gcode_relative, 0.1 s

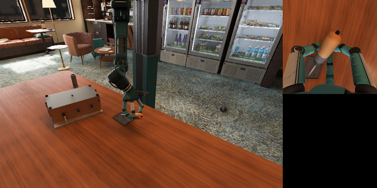R 280 470 93, 10 40 -91, 99 4 13, 30, tips 0 -34 152, 15 9 149, -16 9 149. Base. Camera 618 1034 616, -49 -71 -50, -83 56 1

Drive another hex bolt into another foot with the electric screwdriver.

G91 G1 X0.0 Y0.0 Z0.0 A0.0 B0.0 C0.0 S15.1
M100 (index) 1.0 0.5 0.3
M100 (middle) -0.9 0.0 0.7
